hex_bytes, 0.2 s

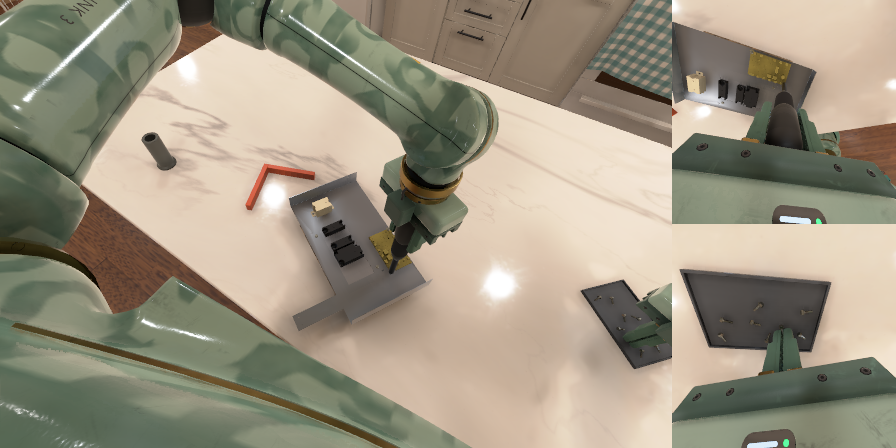R 541 583 121, -7 100 -4, 52 0 -86, 2. L 108 415 241, -1 100 0, 51 0 -86, 34. Base. Head 28 58. Camera 599, 0 85 53, 100 0 0

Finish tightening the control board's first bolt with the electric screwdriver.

800800800800800800FFF800800800800800800C6D800800800800800
